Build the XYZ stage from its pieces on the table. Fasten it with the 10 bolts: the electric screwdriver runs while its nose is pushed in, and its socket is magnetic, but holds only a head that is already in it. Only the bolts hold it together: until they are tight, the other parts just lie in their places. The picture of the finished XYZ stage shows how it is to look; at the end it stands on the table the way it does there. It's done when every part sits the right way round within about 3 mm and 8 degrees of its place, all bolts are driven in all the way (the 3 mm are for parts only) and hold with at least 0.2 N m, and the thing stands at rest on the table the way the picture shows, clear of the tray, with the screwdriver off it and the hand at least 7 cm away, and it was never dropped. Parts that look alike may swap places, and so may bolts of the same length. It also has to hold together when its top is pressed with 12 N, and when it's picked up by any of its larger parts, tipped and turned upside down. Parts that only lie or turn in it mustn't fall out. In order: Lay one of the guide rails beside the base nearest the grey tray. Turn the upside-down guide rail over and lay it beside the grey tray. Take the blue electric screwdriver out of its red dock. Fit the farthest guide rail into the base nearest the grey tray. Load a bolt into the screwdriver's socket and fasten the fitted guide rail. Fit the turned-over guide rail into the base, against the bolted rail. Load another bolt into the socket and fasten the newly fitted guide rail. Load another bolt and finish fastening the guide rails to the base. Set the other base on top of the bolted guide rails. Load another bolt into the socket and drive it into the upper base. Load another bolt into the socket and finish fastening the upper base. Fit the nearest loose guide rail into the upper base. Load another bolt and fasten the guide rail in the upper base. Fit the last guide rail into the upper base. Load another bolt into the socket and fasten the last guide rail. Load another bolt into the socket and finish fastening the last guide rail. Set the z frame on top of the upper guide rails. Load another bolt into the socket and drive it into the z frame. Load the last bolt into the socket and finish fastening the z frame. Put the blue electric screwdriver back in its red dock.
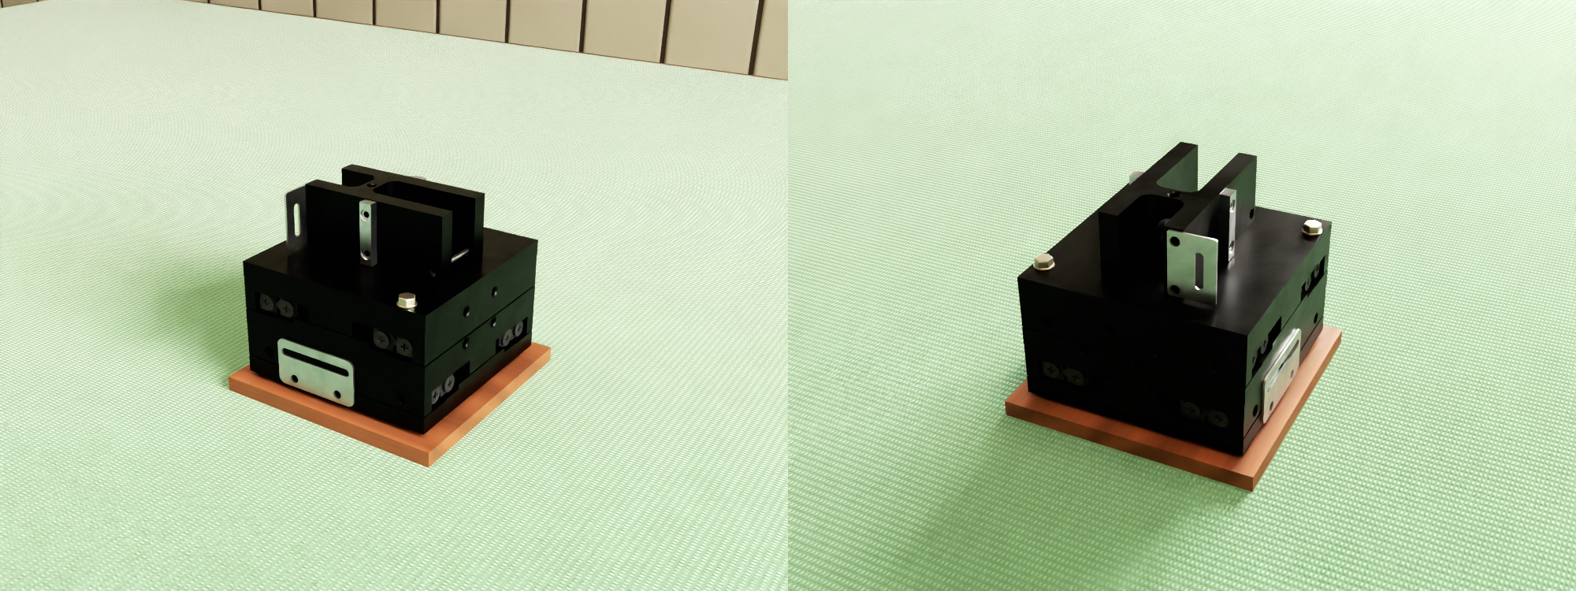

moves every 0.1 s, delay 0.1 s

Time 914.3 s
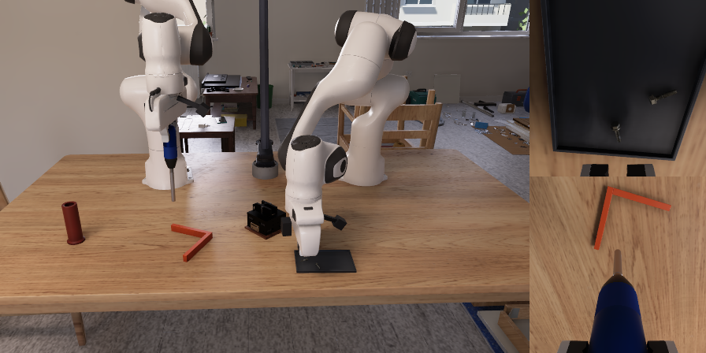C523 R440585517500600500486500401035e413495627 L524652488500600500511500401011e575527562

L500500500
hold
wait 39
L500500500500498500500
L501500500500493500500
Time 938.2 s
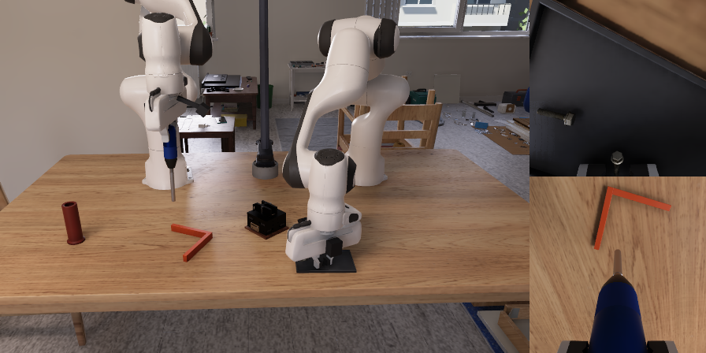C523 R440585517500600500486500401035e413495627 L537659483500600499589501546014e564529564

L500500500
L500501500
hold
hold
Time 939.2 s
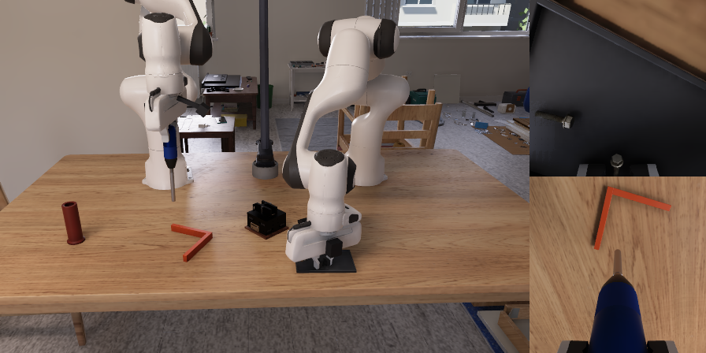C523 R440585517500600500486500401035e413495627 L537659483500600499589501546014e564529564

hold
hold
hold
hold
L500500500500500500497
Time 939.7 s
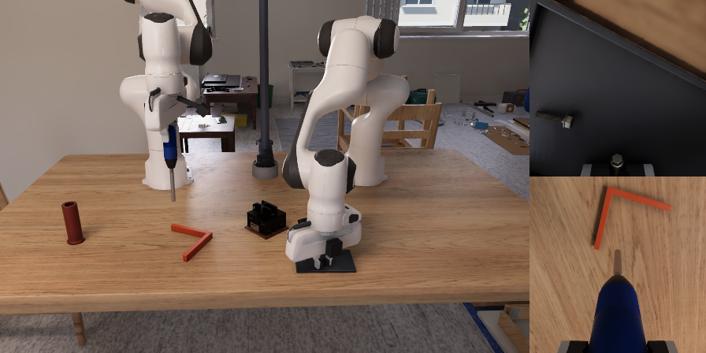C523 R440585517500600500486500401035e413495627 L537659483500600499589501546010e564529564

L500500500500500500508
L500500500500500500497
hold
L500500500500500500497
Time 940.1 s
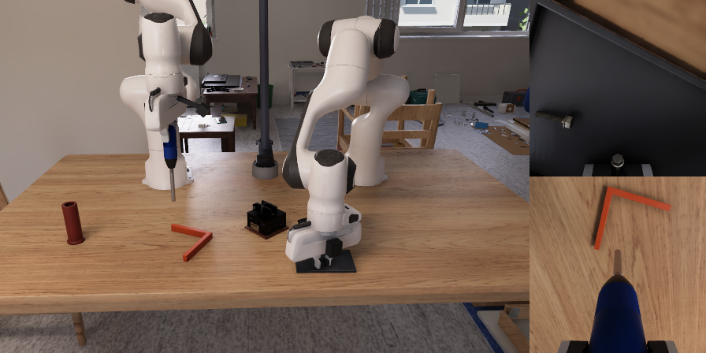C523 R440585517500600500486500401035e413495627 L537659483500600499589501546007e564529564

hold
hold
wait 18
R503498501 L500499500
R511497503 L500495500
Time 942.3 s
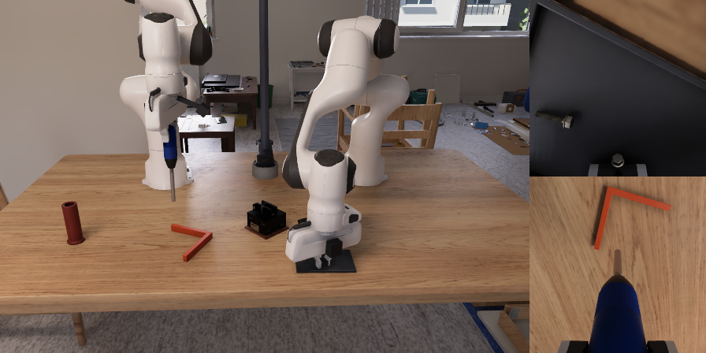C523 R440585517500600500486500401035e413495627 L537659483500600499589501546002e564529564

R523495505 L499490501501499500500
R536494508 L499484504503497502500
R546493510500500499500 L497482511507494505500
R551491510 L495483521513488509500
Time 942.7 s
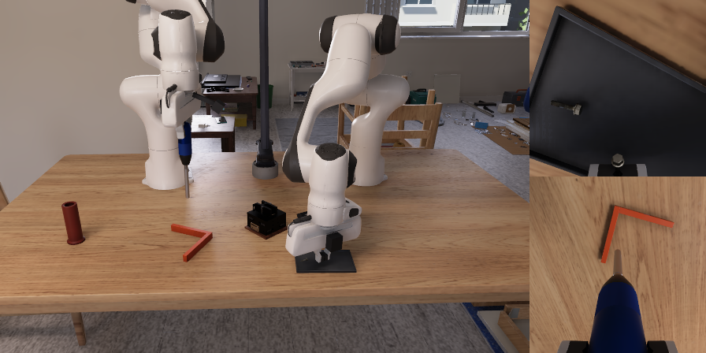C523 R452584519500600500486500401035e414495627 L536654484498600502587501548002e565527565

R552489510500499499500 L491485529518483513500
R552490512500499499500 L490485533521481516500
R552492513 L489486535522480519500
R553492513500500499500 L489486534521480521500
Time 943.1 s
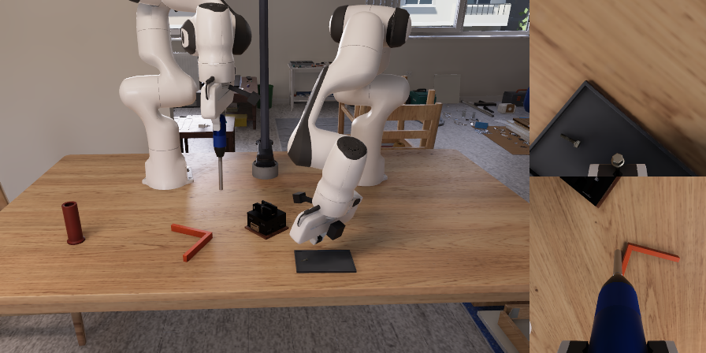C523 R474580524501600500486500401035e416495625 L533648497475594524573502569002e572521567

R553491512 L490486534519479523500
R552491511500499498500 L490485534517479524500
R551491511 L490485533515480526500
R551490512 L489484533513480527500
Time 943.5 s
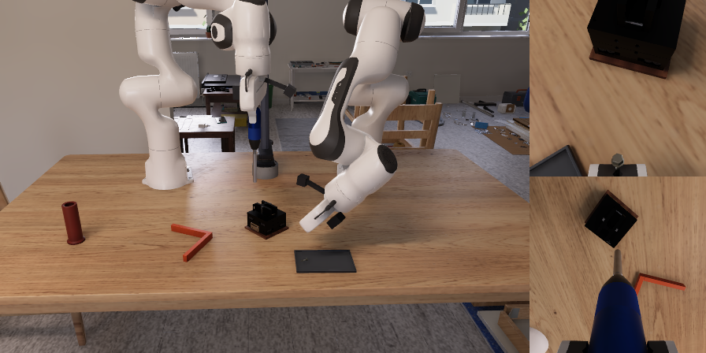C523 R497576530502600500487500401035e419495619 L528642511438572532547502588002e582517570

R550491512 L490484533511479527500
R546494510500500499500 L490484533509480528500
R536500506 L491484532507480528500
R522508503 L492485530505481527500
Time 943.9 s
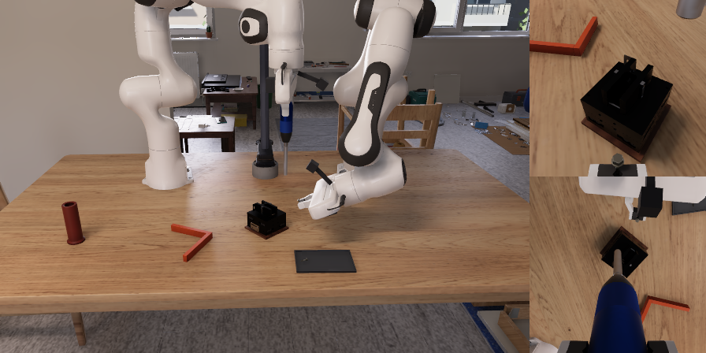C523 R517574534502600500486500401035e424496611 L524635525408537516518502598002e590513573

R510513501 L494487525503484523500
R502512500 L497492516502490516500
R500507500 L499496508501495509500
hold
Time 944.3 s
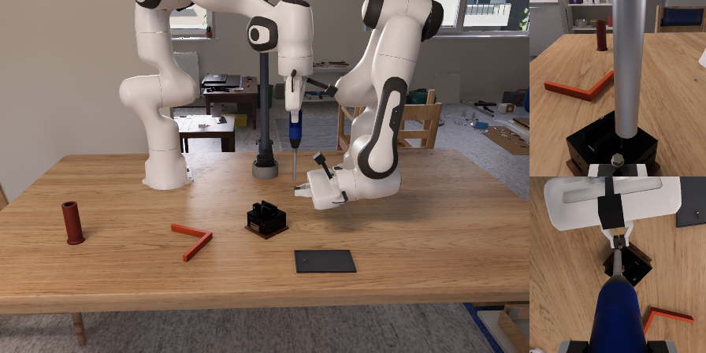C523 R521579535503600500487500401035e427497606 L521631534400510498498501600002e595514572

hold
hold
hold
hold
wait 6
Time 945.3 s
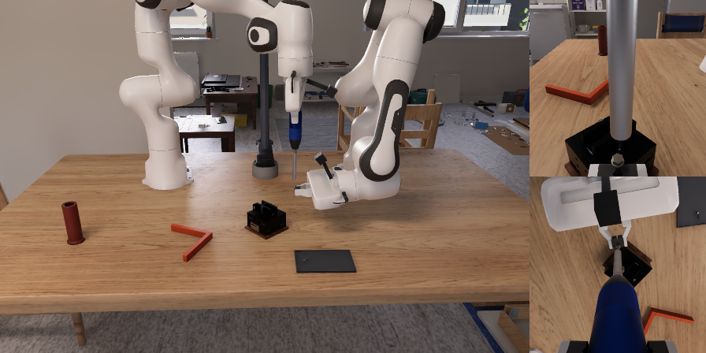C523 R521579535503600500487500401035e427497606 L521631535400508497497500600002e596515572

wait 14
R501501499
R502504498
R502505499
R502505500
R501504501
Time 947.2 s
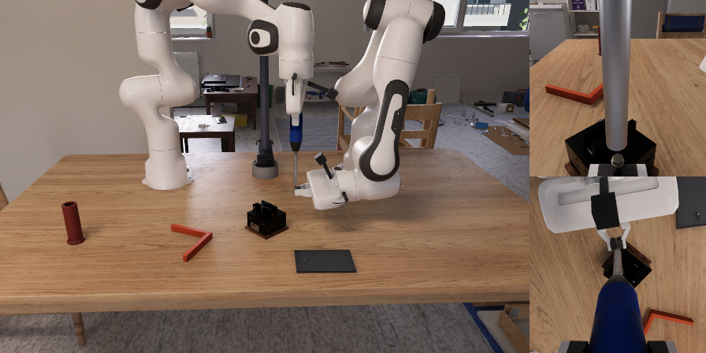C523 R522580535503600500487500401035e428498605 L521631535400508497497500600002e596515572

R500503500
R500502500
R500502500
R500501501
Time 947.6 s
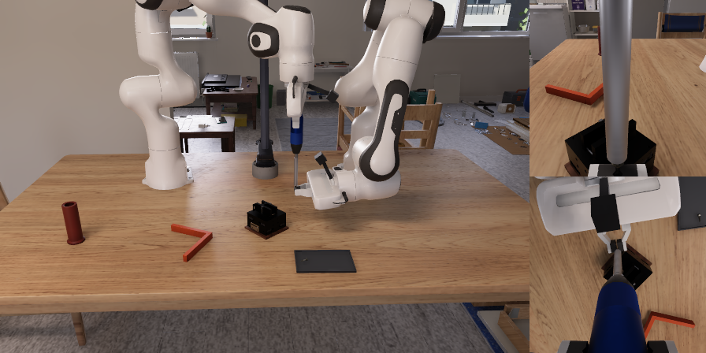C523 R522582535503600500487500401035e428498604 L521631535400508497497500600002e596515572

R499500501
R499500500
R500500499500500500500 L500499500
hold
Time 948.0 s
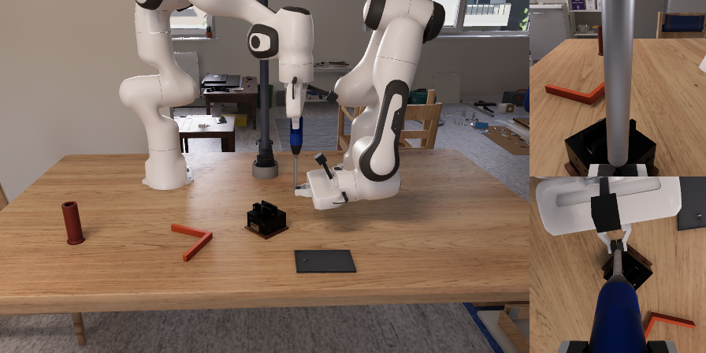C523 R522583535503600500487500401035e428498604 L521631535400508497497500600002e596515572

R501500499
hold
R502500500
R501500501
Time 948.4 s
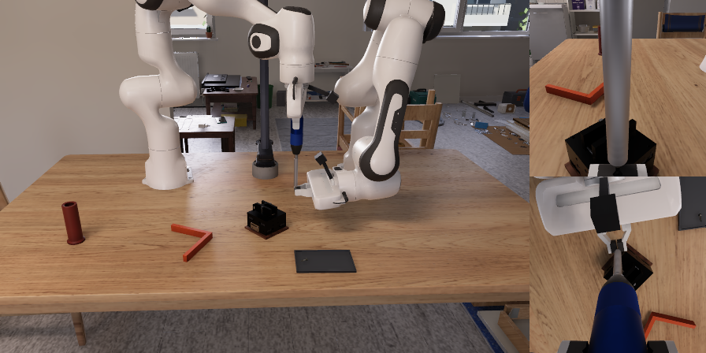C523 R522583534503600500487501401035e428498603 L521631535400508497497500600002e596515572

R501501501
R500501501
R499501501
hold
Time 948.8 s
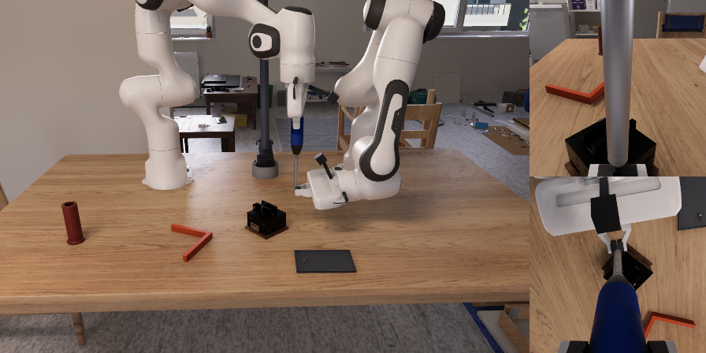C523 R522583535502600500487500401035e428498604 L521631535400508497497500600002e596515572

R500502500
R500503499
R500505499
R500505500
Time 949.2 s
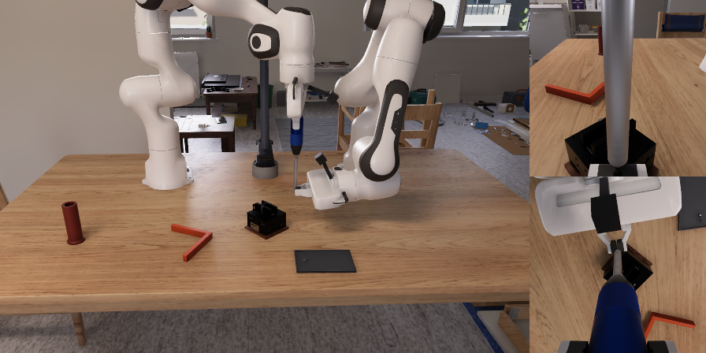C523 R522583535503600500487500401035e428498604 L521631535400508497497500600002e596515572

R500506500
hold
hold
hold
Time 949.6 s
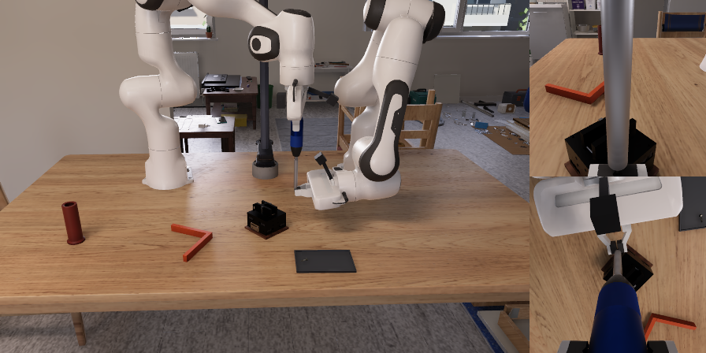C523 R522584535503600500487500401035e428498603 L521631535400508497497500600002e596515572

R500501500
R500500500
R500499501
hold
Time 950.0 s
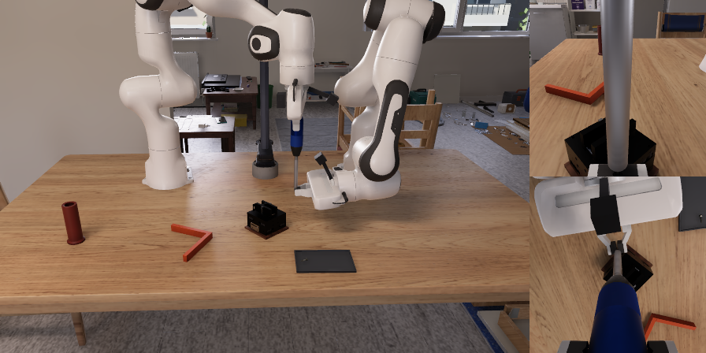C523 R522584535503600500487500401034e428498603 L521631535400508497497500600002e596515572

hold
R500501500
hold
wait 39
L500500500500499500510
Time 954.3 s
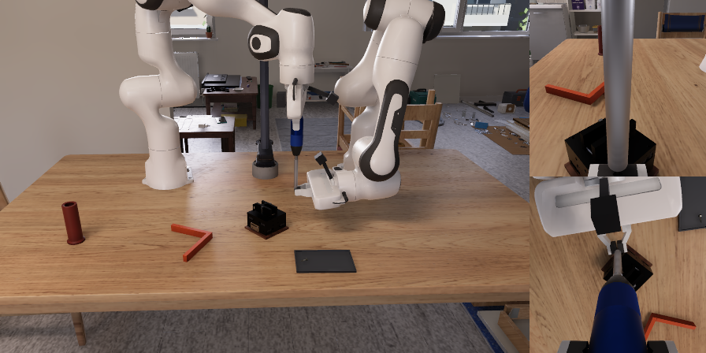C523 R522583535503600500487500401034e428498604 L521631535400508497497500600002e596515572

hold
hold
hold
hold
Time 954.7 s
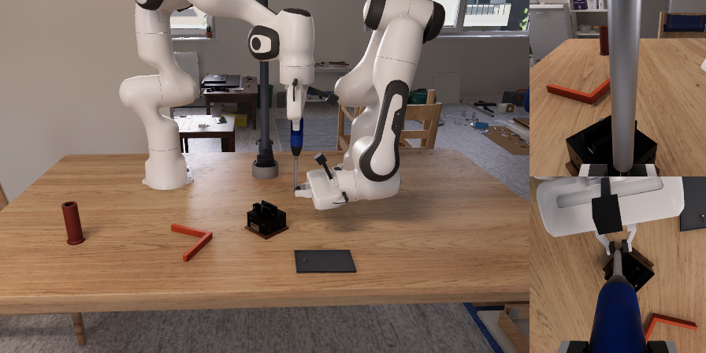C523 R522584535503600500487501401034e428498603 L521631535400508496496500600012e596515572

hold
hold
hold
hold
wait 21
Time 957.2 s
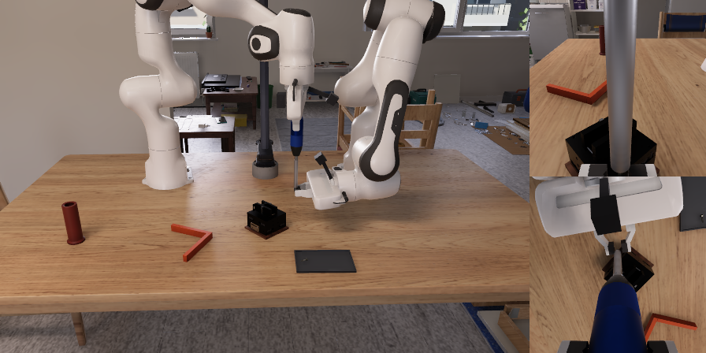C523 R522584535503600500487500401034e428498603 L521631535400508496496500600012e596515572

hold
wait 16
R500498500
R500495500
R500491500 L499501500
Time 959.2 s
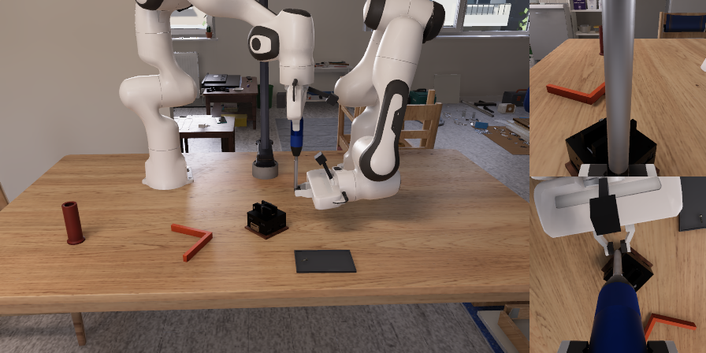C523 R522584535503600500487500401034e428498604 L521631535400508496496500600012e596515572

R500486500 L500504500
R498485500 L500505500
R492490503 L501504501500500497500
R483500506501500500500 L501503502500500492488
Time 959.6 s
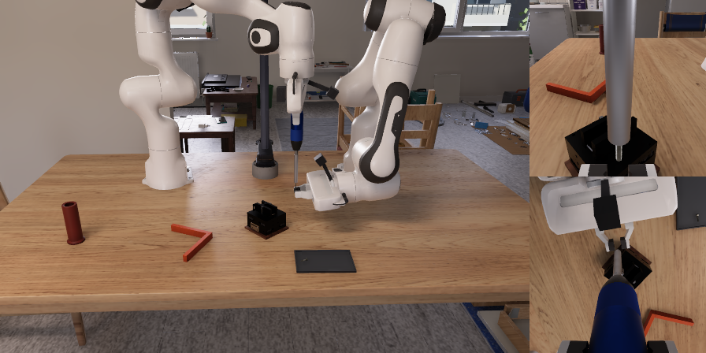C523 R522579535503600500487500401034e427497605 L521632535400508496496500600012e597516571

R471512511 L502501503500500487500
R464522514502501500500 L502500505501500484500
R465524514502501499500 L502500504500500486500
R472522510502500500500 L501501504500500490500
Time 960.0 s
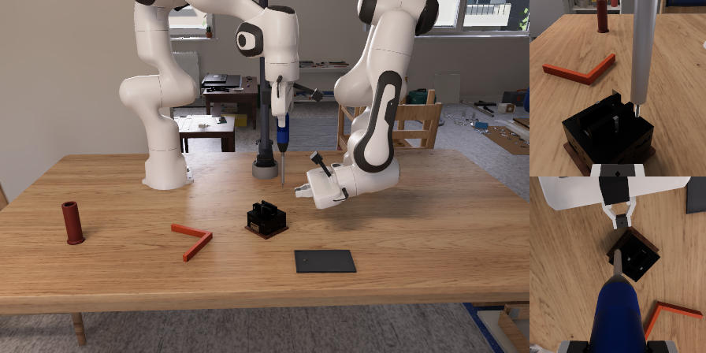C523 R511583539504600501487502401034e423496614 L522633536403524496496500600000e592510578

R484518506 L501500501500500495500
R494515502
R498513500
R499510499
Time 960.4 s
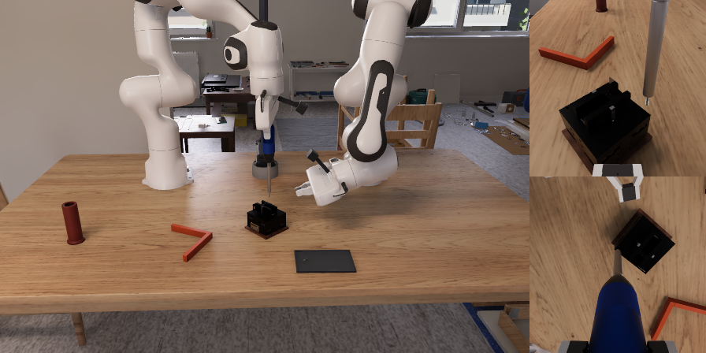C523 R503592542504600503487503401034e422495618 L523633537406533496496500600000e590507582

R500506500
R501503500 L500500501
hold
R500500500 L500500500
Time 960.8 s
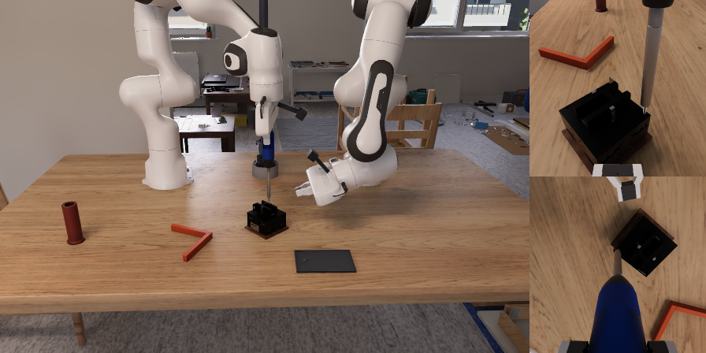C523 R503596542504600503487503401034e422495616 L523633537406533496496500600000e590507582

hold
hold
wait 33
R499501500
R498503500
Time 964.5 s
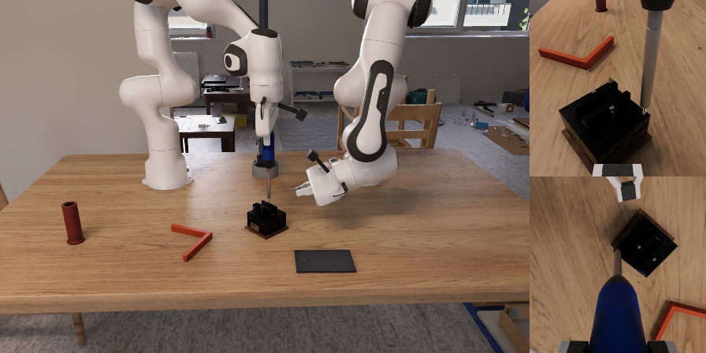C523 R503596542504600503487503401034e422495616 L523633537406533496496500600000e590507582

R499504499
R500503499
R500502500
R500501500
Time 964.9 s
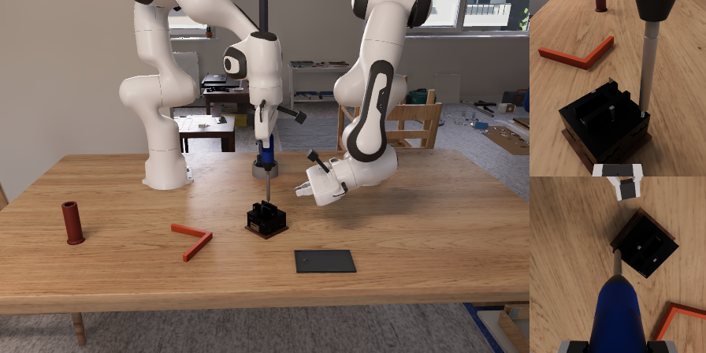C523 R502598542504600503486504401034e423496615 L523633537406533496496500600000e590507582

R500501500
R499501500
R499501499
R499500498
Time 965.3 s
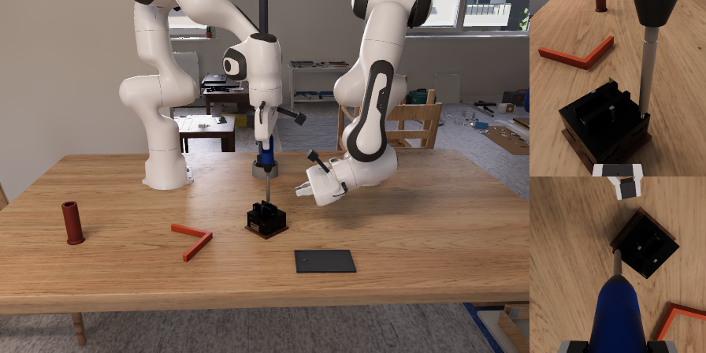C523 R502599542504600503487504401034e423496614 L523633537406533496496500600000e590507582

R500499498
R502498499
R502499501
R501499502
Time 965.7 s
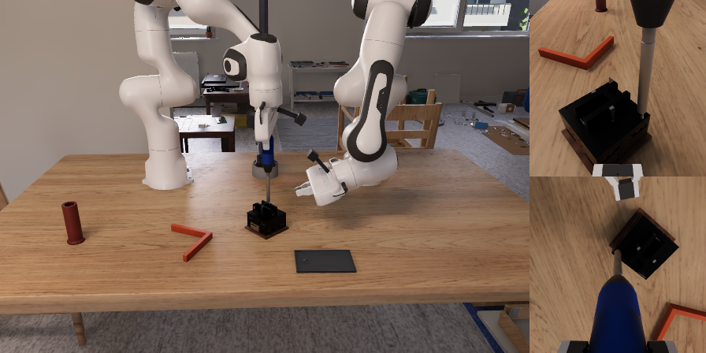C523 R503599541503600503486504401034e423496614 L523633537406533496496500600000e590507582

R500499502
R500498502
hold
R499499501
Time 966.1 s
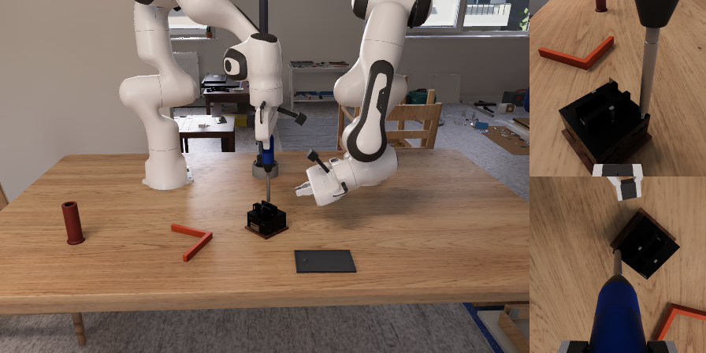C523 R503599542504600503487503401034e423496614 L523633537406533496496500600000e590507582

R498499500
R498499499
R499500499
R501502499
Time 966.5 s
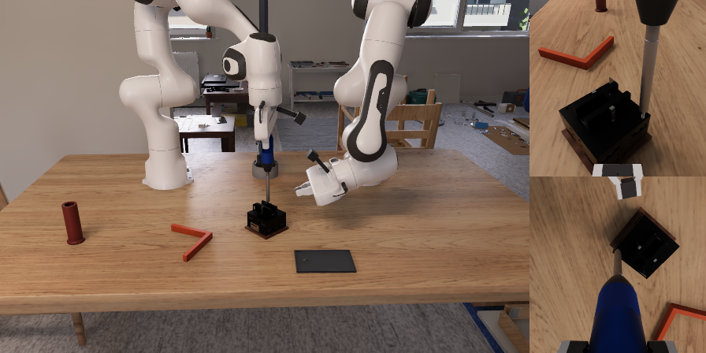C523 R502598542504600503487503401034e423496615 L523633537406533496496500600000e590507582

hold
R501501500
hold
R500500500
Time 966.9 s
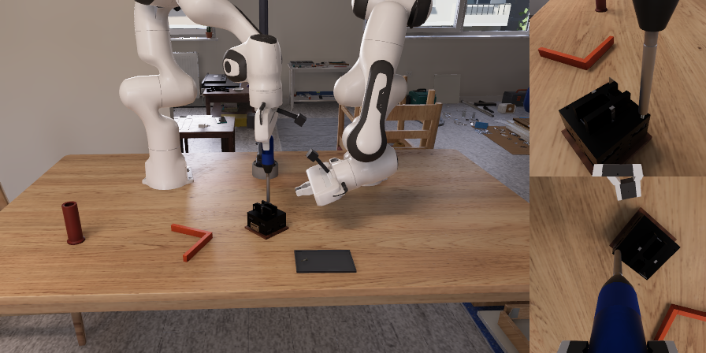C523 R502599542504600503486504401034e423496614 L523633537406533496496500600000e590507582

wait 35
L499501500
L495502500
L490504500
L483508500
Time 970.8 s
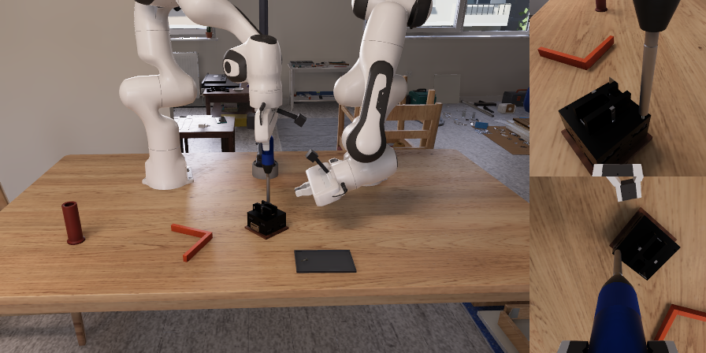C523 R502600542504600503487504401034e423496614 L522633537406533496496500600000e590507581

L478511500
L476512501
L477512500
L480512500500500499500
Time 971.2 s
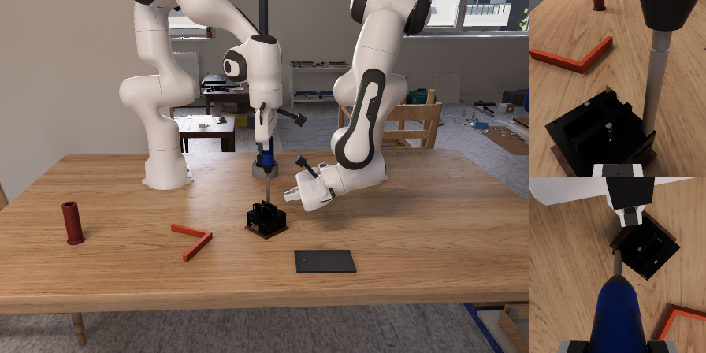C523 R502600542504600503487503401034e423496614 L513637537406533497497500600000e587511575

L485510500
L491508500
L496506499
L499504500
